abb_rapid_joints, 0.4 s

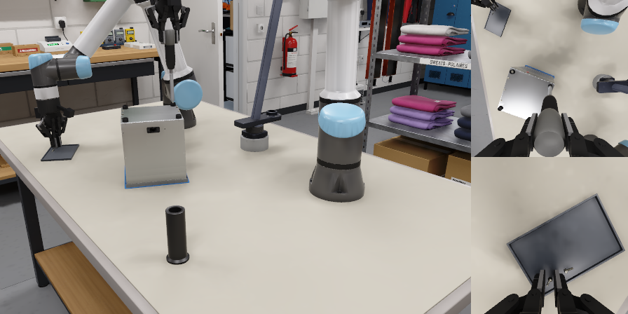R joints -18 17 122 136 85 40, 557 -423 793, -1 10 -100, 86 51 5, 12. L joints 48 2 80 82 91 135, 297 -42 1161, 1 1 -100, -100 6 -1, 34. Camera 964 1124 1275, -58 -74 -35, -79 62 0
T_ROB_R: MoveAbsJ [-18.4,16.6,122.0,136.1,84.9,40.4], vmax, fine, tool0;
T_ROB_R: g_MoveTo 12.0;
T_ROB_L: MoveAbsJ [48.4,1.9,80.3,82.2,90.9,135.1], vmax, fine, tool0;
T_ROB_L: g_MoveTo 33.7;

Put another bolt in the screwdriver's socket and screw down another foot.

T_ROB_R: MoveAbsJ [-18.4,17.1,122.2,136.8,84.9,40.4], vmax, fine, tool0;
T_ROB_L: MoveAbsJ [48.3,1.9,80.4,82.3,90.9,135.1], vmax, fine, tool0;
T_ROB_L: g_MoveTo 24.2;
